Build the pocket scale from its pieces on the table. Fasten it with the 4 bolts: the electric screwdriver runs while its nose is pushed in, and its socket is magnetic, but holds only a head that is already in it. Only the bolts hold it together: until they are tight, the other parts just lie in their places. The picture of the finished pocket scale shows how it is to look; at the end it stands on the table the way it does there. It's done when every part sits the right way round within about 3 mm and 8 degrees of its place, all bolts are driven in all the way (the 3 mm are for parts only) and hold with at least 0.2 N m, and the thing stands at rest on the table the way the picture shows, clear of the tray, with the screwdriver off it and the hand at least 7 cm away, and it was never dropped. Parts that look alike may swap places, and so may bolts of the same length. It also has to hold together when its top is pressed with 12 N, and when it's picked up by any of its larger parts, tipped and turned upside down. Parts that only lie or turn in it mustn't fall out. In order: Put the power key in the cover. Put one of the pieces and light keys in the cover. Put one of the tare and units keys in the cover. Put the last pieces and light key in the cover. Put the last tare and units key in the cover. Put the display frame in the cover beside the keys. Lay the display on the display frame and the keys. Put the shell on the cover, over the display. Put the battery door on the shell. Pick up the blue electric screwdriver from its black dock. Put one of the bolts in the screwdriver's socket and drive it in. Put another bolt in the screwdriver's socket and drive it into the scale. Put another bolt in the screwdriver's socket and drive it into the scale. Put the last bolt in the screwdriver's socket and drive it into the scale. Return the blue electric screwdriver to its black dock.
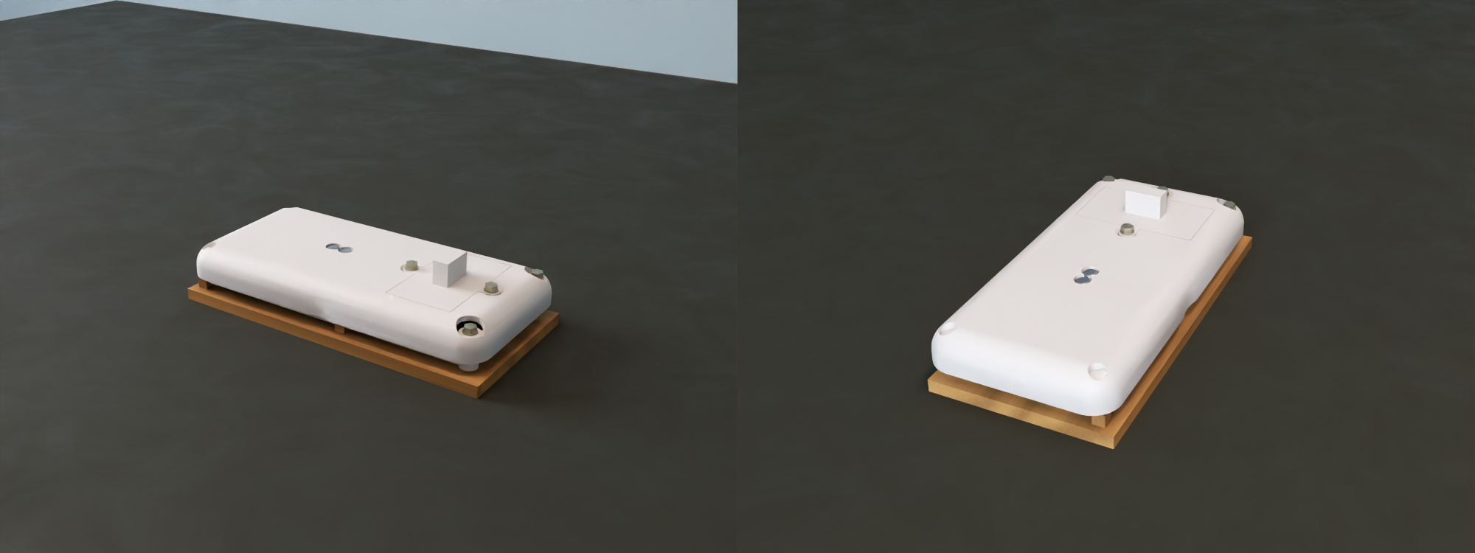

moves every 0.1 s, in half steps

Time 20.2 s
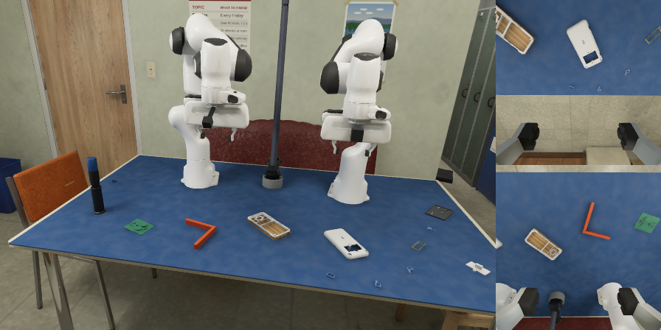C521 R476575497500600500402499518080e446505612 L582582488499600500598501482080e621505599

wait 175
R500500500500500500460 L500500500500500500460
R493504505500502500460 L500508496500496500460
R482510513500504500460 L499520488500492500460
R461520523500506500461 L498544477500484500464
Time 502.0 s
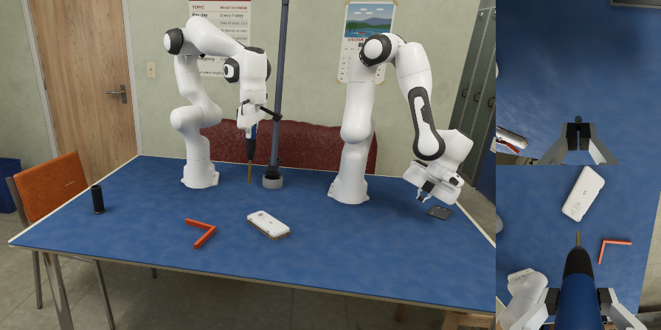C521 R504582531499600500465500406037e436505627 L670645535467594509572531438002e629506579

L403498449515466519500
L405498445517466520500
L404496442520464519500
L402496446522466518500
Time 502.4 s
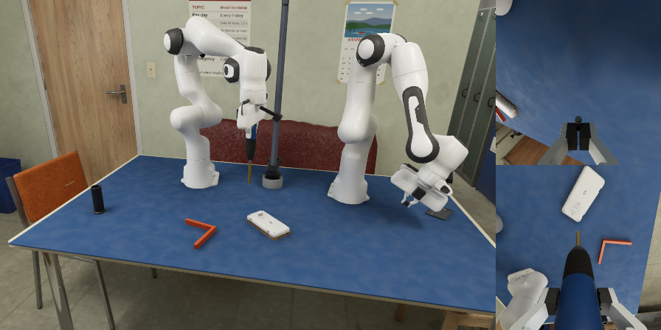C521 R504582531499600500465500406037e436505627 L650645524454588511580547463002e627506576

L401498452522466518500
L399498456522466518500
L397498459524466519500
L395496467525468517500
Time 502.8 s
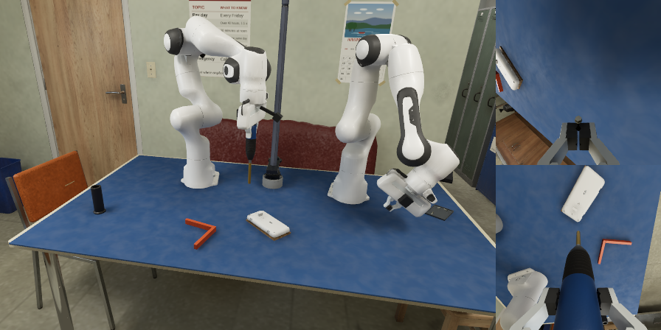C521 R504582531499600500465500406037e436505627 L629644515441579513579560493002e626507571

L393496477527470518500
L391496490529470517500
L390496500532472516500
L392494510532474516500
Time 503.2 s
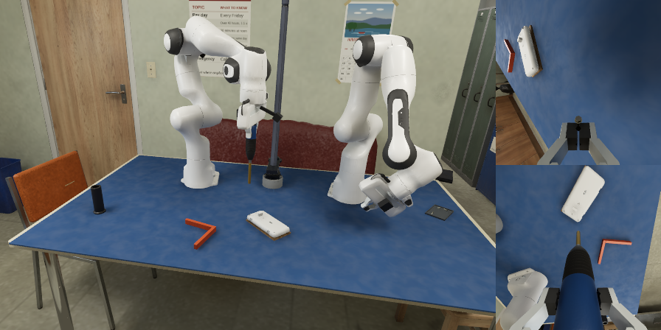C521 R504582531499600500465500406037e436505627 L606643514430569516571566523002e624507568

L392490515532474516500
L393490516532474516500
L393490516533474514500
L393490517533476514500
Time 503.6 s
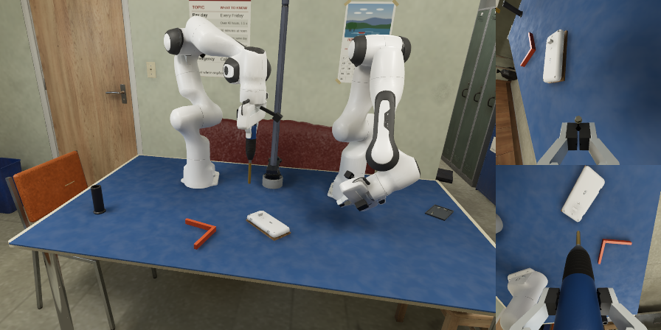C521 R504582531499600500465500406037e436505627 L584641517420558518557564551002e620507567

L393490517533478514500
L394490518535478515500
L395490517536480514500e498508472
L393492516538482514500
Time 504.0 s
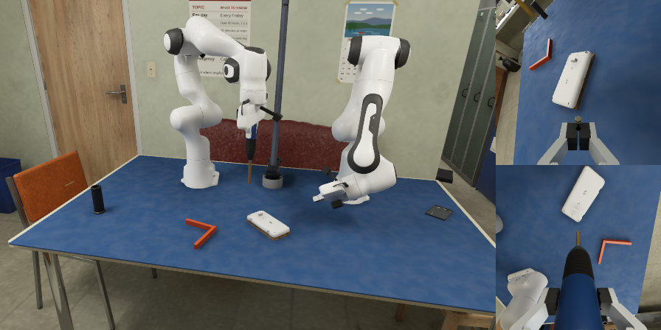C521 R504582531499600500465500406037e436505627 L562639521413545519543552574002e618509564

L393492516538484514500
L395492517539486515500
L396490515540486514500
L394488518540486514500
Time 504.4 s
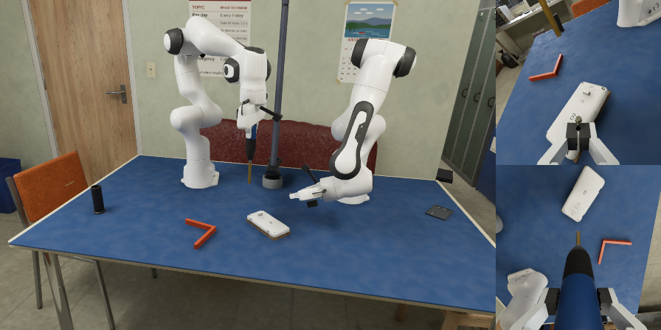C521 R504582531499600500465500406037e436505627 L540637525407531520530531590002e619513553

L393488520538488513500
L394490518538488513500
L398492516538488513500
L411494516530490511500
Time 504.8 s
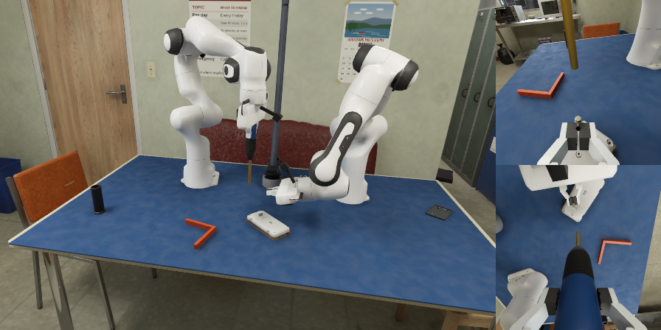C521 R504582531499600500465500406037e436505627 L518635529403517519521507598002e617520541

L426496514521492508500
L441500510512494504500
L449504508506498501500
L462506505
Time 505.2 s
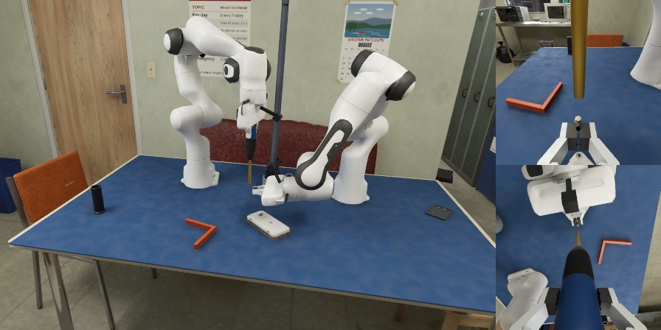C521 R504582531499600500465500406037e436505627 L506635531403513518518500598002e614526534

L473504504
L487500503500498500500
hold
hold
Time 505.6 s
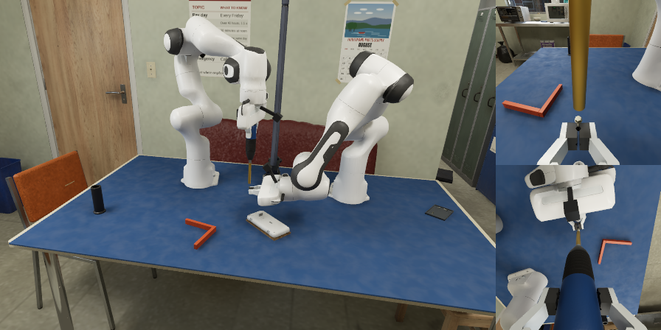C521 R504582531499600500465500406037e436505627 L504636531402513517517500599002e612527533

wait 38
R500500500
R500506500
R500512500
R501514498
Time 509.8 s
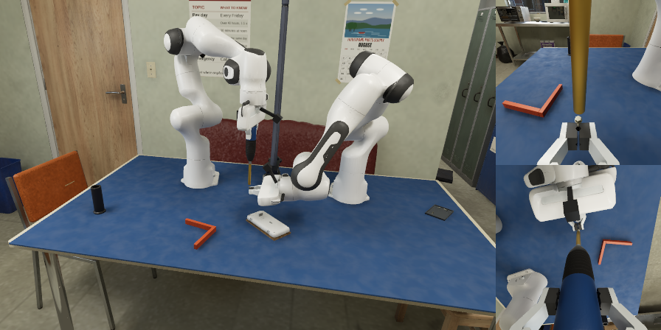C521 R504583531499600500465500406037e437505627 L504636531402513517517500599002e612527533

R501512498
R501510498
R501506498
R500504500
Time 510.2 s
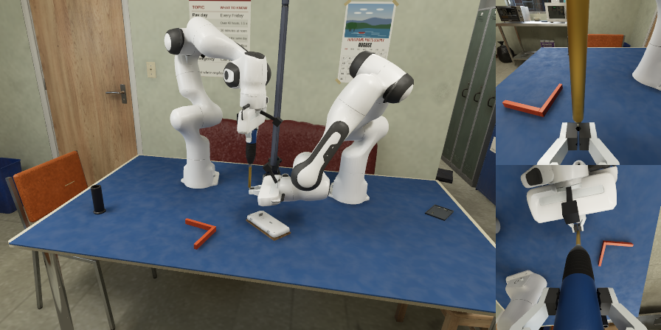C521 R505585531499600501465500406037e437505626 L504636531402513517517500599002e612528532

R500506500
hold
hold
R497502501
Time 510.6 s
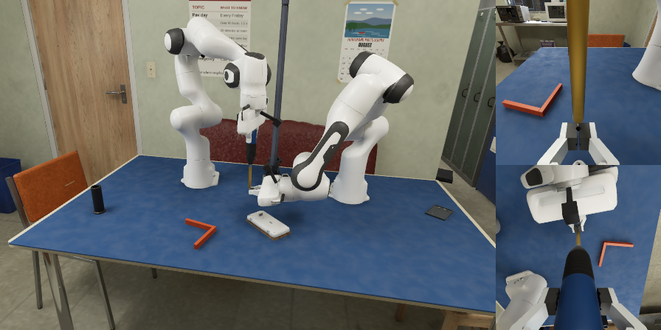C521 R505586531499600501465500406037e437505626 L504636531402513517517500599002e612528532

hold
hold
hold
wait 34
R500502500499496502500
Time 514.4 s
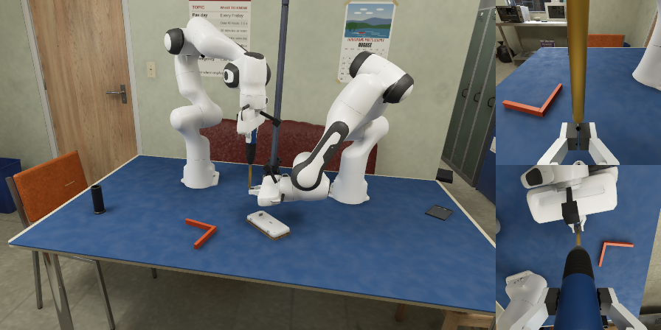C521 R505586531499600501465500406037e437505626 L504636531402513517517500599002e612528532

R500502500499472502500
R500504500500444500500
R499504502500428500500
R499502502497430501500
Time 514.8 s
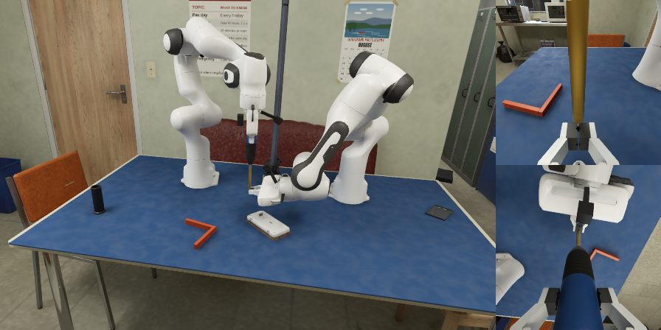C521 R505586531499600500506501400037e436505625 L504636531402513517517500599002e612528532

R499502502497480501500
R498502499500540500500
R499502497500572500500
R500502500500576500500
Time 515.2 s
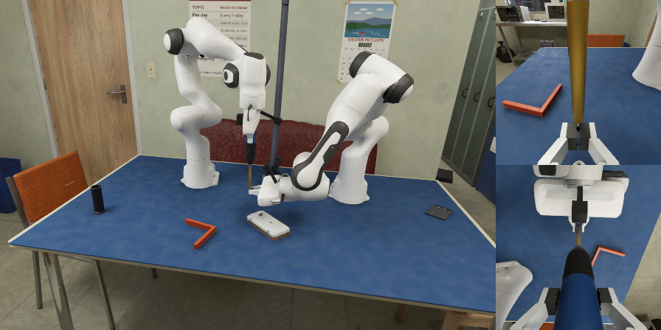C521 R504586531499600501479500402037e437505626 L504636531402513517517500598002e612528532

R500502500499576502500
R500502500499576502500e504500502
R500502500500574500500
R498502499500568500500
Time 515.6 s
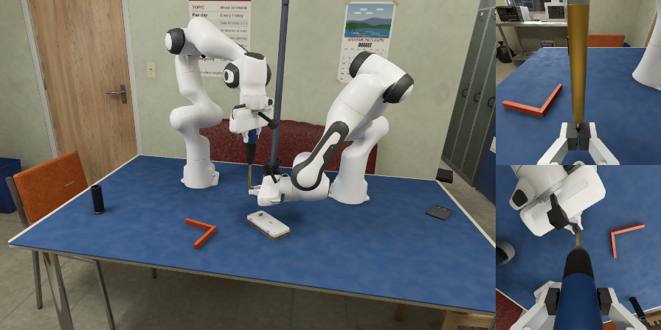C521 R504586531499600500431500428037e438505627 L504636531402513517517500598002e612528532

R500500500500518500500
R500500500500462500500
R502500501500430500500
R500500500500428500500
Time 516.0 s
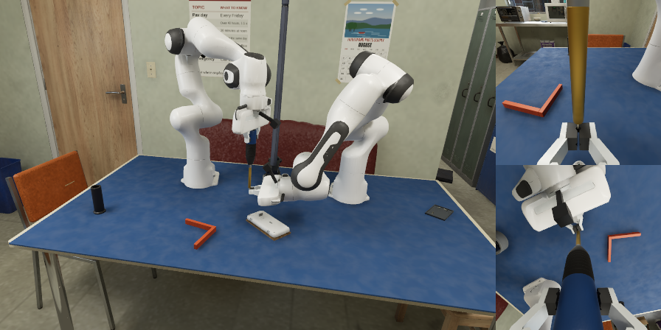C521 R504586531499600501452500412037e438505626 L504636531402513517517500599002e612528532

R500500500500452500500
hold
hold
hold
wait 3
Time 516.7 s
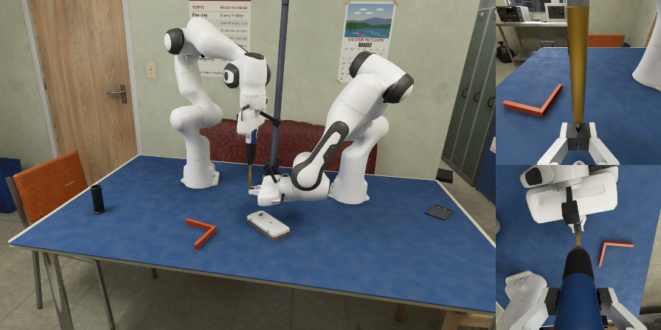C521 R504586531499600500465500406037e437505626 L504636531402513517517500599002e612528532

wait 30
L500500500500500500515
hold
hold
R500496500
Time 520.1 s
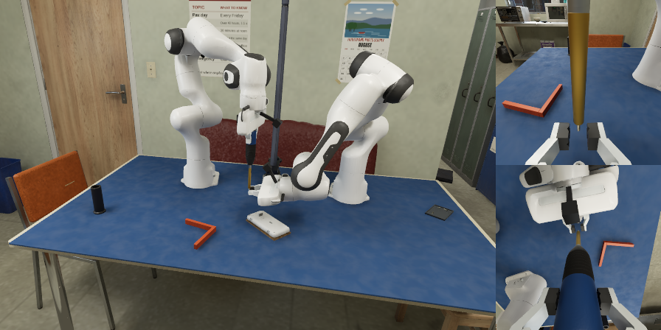C521 R504587531499600500465500406037e437505626 L504636531402513517517500599017e612528532

hold
hold
hold
hold
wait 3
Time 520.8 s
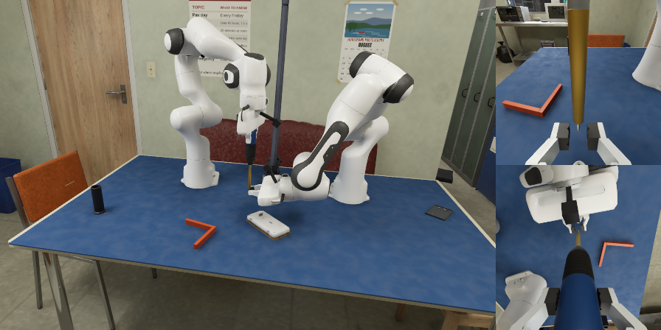C521 R504586531499600500465500406037e437505626 L504636531402513517517500599017e612528532

hold
hold
hold
hold
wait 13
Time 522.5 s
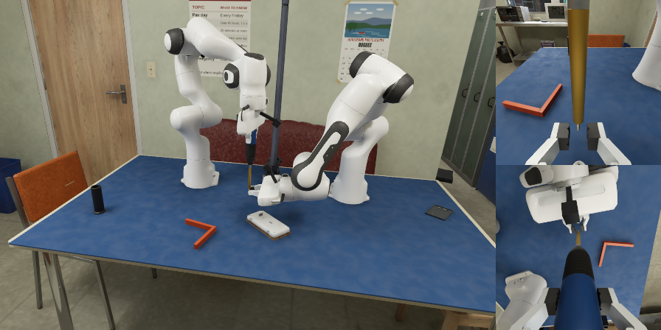C521 R504586531499600500465500406037e437505626 L504636531402513517517500599017e612528532

hold
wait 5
L510498498
L524496497
R500506500500506500500 L541496494499502497500
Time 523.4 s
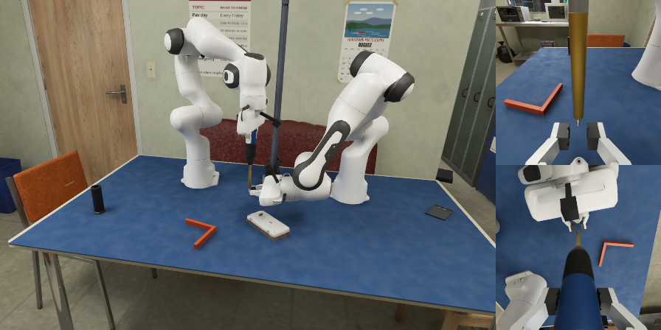C521 R504586531499600500465500406037e437505626 L506635531402513517517500599017e613526534

R500518500500514500500 L554498491499504493500
R499540502500526500500 L555514485493508479500
R499556502500538500500 L545536482488514462490
R499562502500538500500 L536550482485518450500
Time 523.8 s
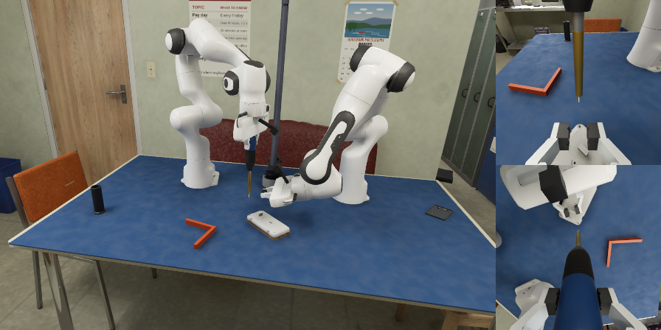C521 R504594531499600501448500414037e439505625 L517639528407528522523502597017e614520541

R499554502500530500500 L534554481483518444500
R497544501498518499500 L530554481483518444500
R497536501500508500500 L526554480482516446500
R500526500500502500500 L521550481483514453500
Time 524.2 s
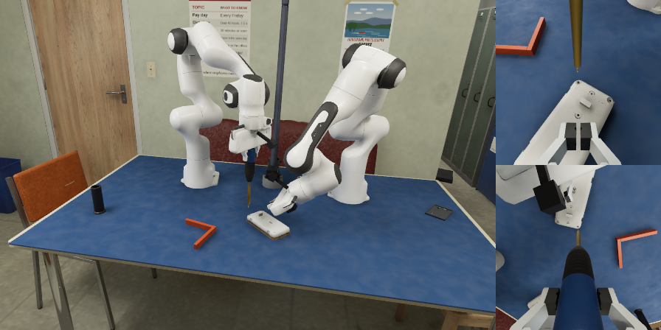C521 R504604531499600500436500423037e442505622 L524650524427563527536501593004e607520543

R502520501 L514544485488510462500
L508536493491506478500
L503526499
L500516500
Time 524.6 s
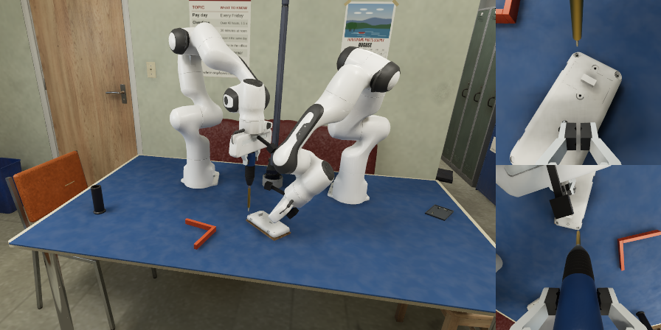C521 R504607531499600500436500423037e443505620 L526657522441576527541500591004e603522541

R500498500
hold
hold
L499500502501500498500
hold
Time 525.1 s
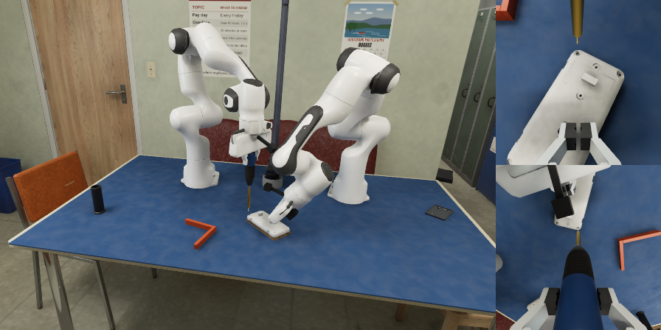C521 R504607531499600500436500423037e443505620 L526658522441577526541500591004e602523540

L500500500
hold
hold
hold
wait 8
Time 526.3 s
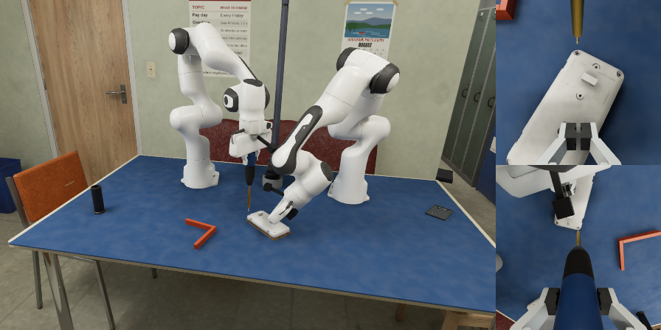C521 R504607531499600500436500423037e443505620 L526658522442577527541500591004e602523540

hold
hold
hold
hold
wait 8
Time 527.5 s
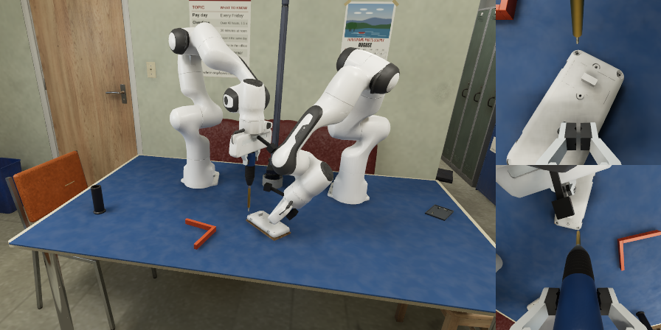C521 R504607531499600500436500423037e443505620 L526658522442577527541500591004e602523540

hold
hold
hold
hold
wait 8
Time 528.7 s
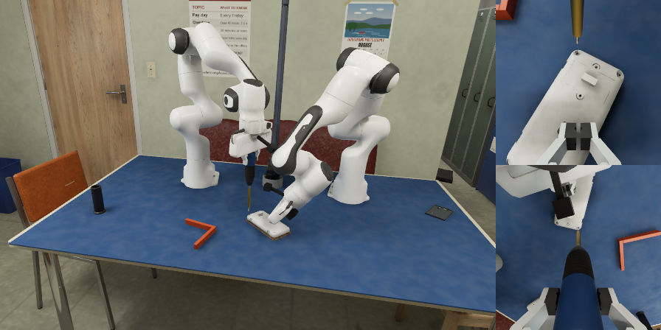C521 R504607531499600500436500423037e443505620 L526658522442577527541500591004e602523540

hold
hold
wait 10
R500500500
R501506498 L498506499
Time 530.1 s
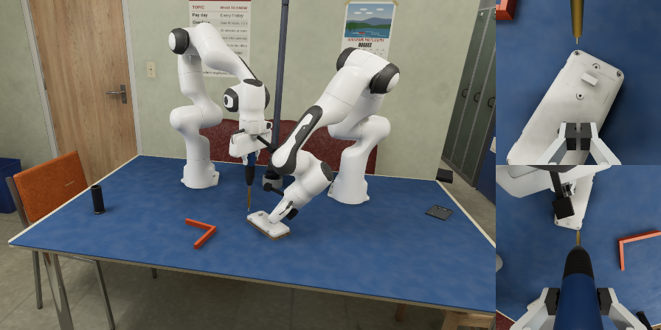C521 R504607531499600500436500423037e443505620 L526658522442577527541500591004e602523540

R502514496 L499512497
R501516498 L498514499
R500514500 L498508499
R500506500 L497506501
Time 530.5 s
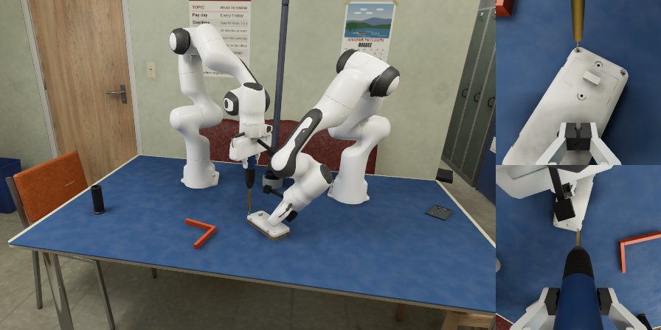C521 R504611531499600500436500423037e444505618 L525660522442577527541500591004e602525538

L500504500
L499506502
hold
hold
hold
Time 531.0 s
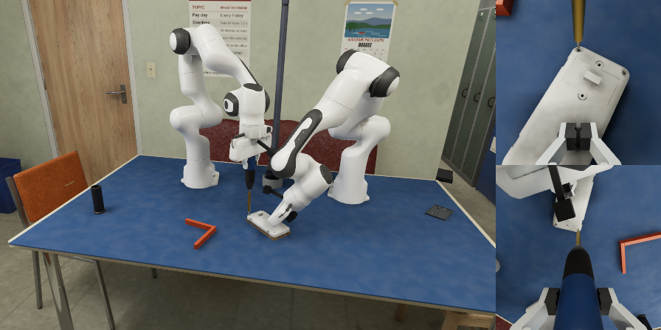C521 R504611531499600500436500423037e445505618 L525661522442577526541500591004e602525538

hold
hold
hold
hold
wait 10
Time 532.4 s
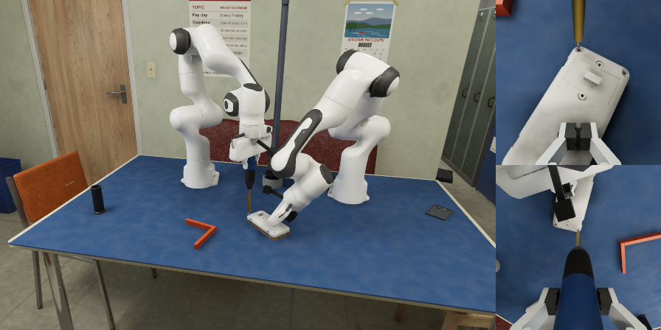C521 R504611531499600500436500423037e445505618 L525661522442577526541500591004e602525538

hold
hold
hold
hold
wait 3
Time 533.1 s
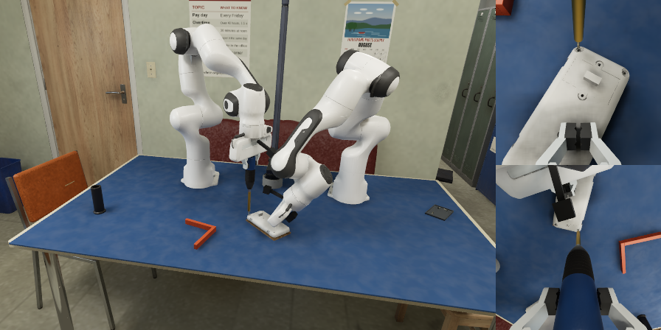C521 R504611531499600500436500423037e445505618 L525661522442577526541500591004e602525538

hold
hold
hold
hold
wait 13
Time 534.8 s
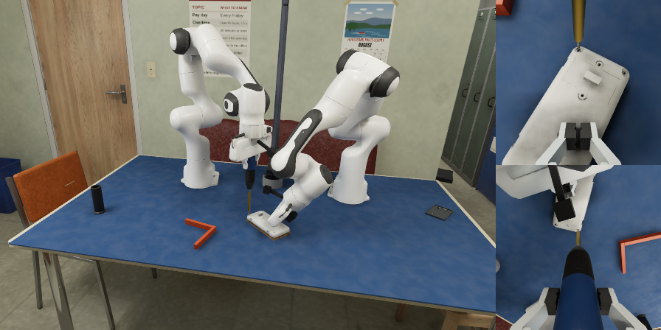C521 R504611531499600500436500423037e445505618 L525661522442577526541500591004e602525538

hold
hold
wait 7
R501500498
R501502498
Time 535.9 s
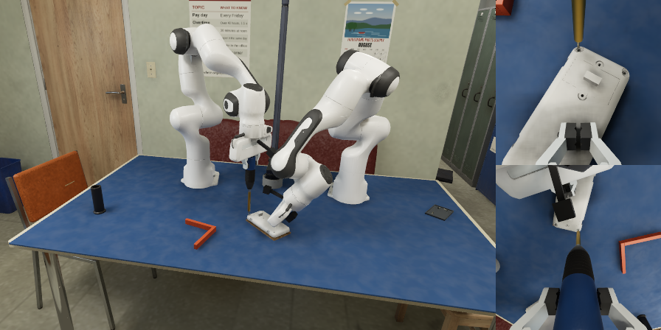C521 R504611531499600500436500423037e445505618 L525661522442577526541500591004e602525538

R503504499
R503504499 L499506502
R500504500
R500502500
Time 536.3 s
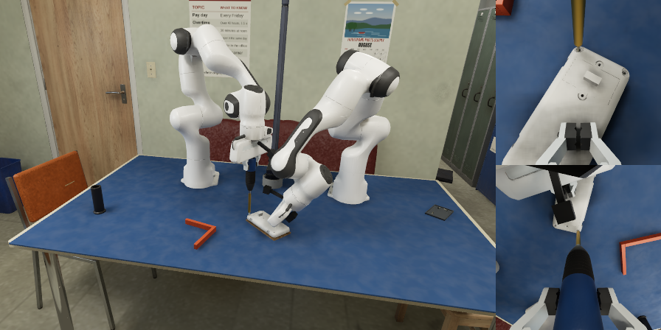C521 R505613531499600500436500423037e445505617 L525661522442577526541500591004e602525538

hold
R500502500
hold
hold
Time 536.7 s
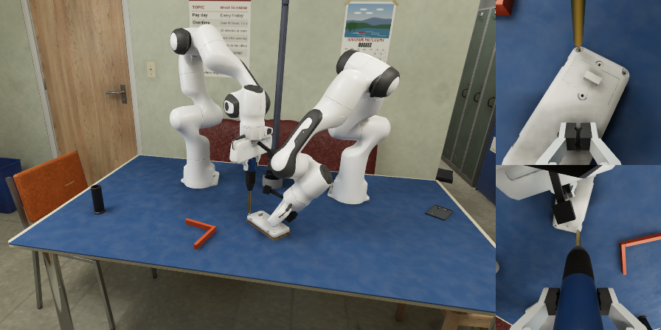C521 R505613531499600500436500423037e445505617 L525661522442577526541500591004e602525538

hold
hold
hold
hold
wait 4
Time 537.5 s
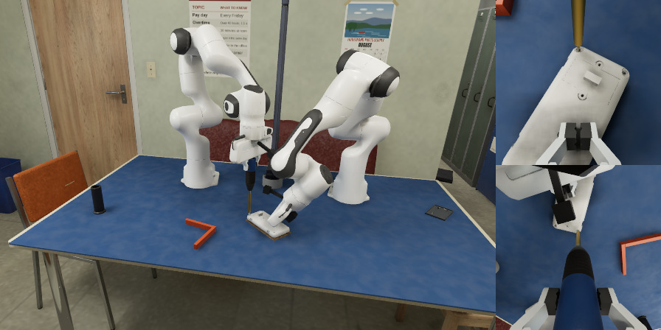C521 R505613531499600500436500423037e445505617 L525661522442577526541500591004e602525538

hold
hold
hold
hold
hold
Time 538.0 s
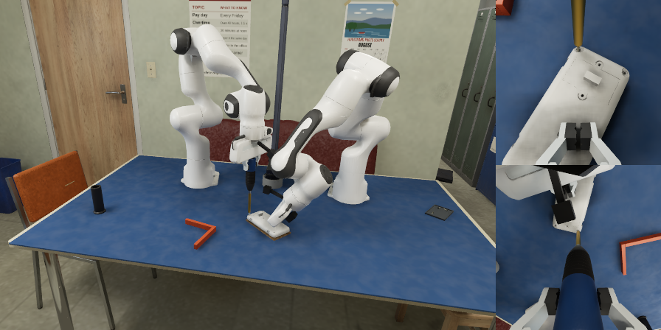C521 R505613531499600500436500423037e445505617 L525661522442577526541500591004e602525538

hold
hold
hold
hold
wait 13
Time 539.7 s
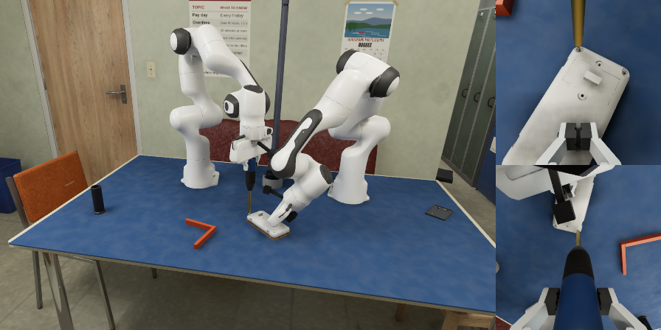C521 R505613531499600500436500423037e445505617 L525661522442577526541500591004e602525538

hold
hold
hold
hold
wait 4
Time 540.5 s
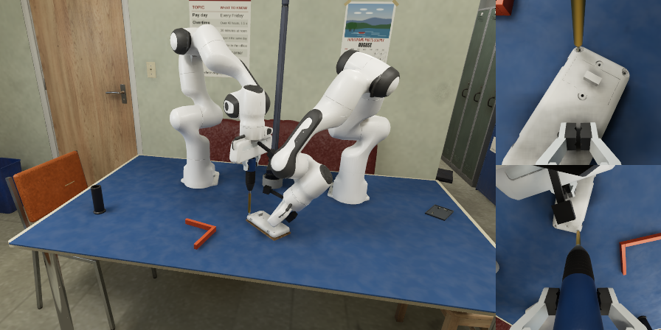C521 R505613531499600500436500423037e445505617 L525661522442577526541500591004e602525538

hold
hold
hold
hold
hold
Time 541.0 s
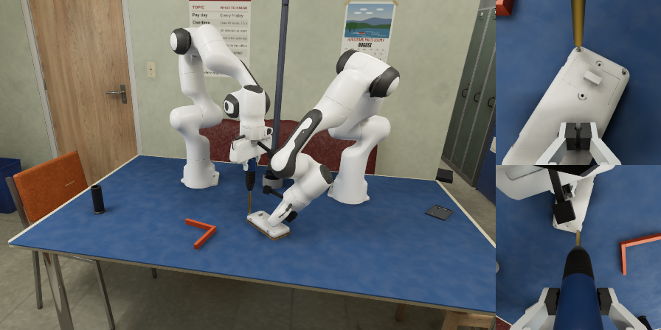C521 R505613531499600500436500423037e445505617 L525661522442577526541500591004e602525538

hold
hold
hold
hold
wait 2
